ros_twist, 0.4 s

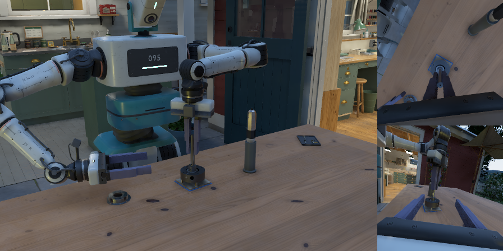R 379 -164 104, 34 94 2, 94 -34 0, 100. L 401 -5 119, -2 1 -100, 76 65 -1, 14. Base. Camera 1305 -593 540, -81 51 -30, 54 84 -1

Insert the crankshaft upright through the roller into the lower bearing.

right_twist: {linear: {x: 0.000, y: 0.000, z: 0.000}, angular: {x: 0.00, y: 0.00, z: 0.00}}
right_gripper: {position: 0.100}
left_twist: {linear: {x: -0.008, y: -0.005, z: -0.002}, angular: {x: 0.00, y: 0.00, z: 0.00}}
left_gripper: {position: 0.000}
cmd_vel: {linear: {x: 0.000, y: 0.000}, angular: {z: 0.000}}
